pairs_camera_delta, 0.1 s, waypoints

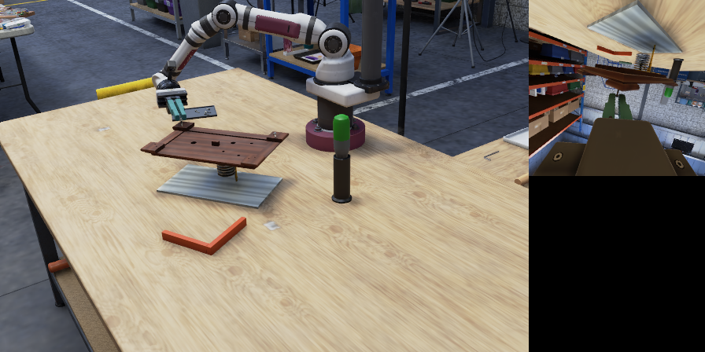R -219 -157 1492, 31 51 -80, 95 -13 28, 6. Camera 667, -6 -89 -45

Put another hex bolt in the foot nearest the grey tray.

position x=+0 y=+1 z=+0 rotation rx=+0.8 ry=+0.2 rz=-0.7 grip=-6
